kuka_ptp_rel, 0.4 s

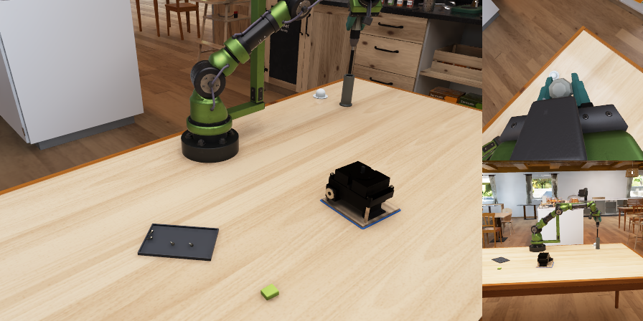R joints -62 48 30 42 -138 -88 141, 37 616 290, -54 40 -74, 61 80 -1, 35. Camera 875 -647 553, -66 58 -48, 66 75 0

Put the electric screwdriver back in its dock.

PTP_REL {A1 1.73, A2 1.24, A3 0.25, A4 9.44, A5 -2.68, A6 11.02, A7 -9.21}
GRIP(0.4)
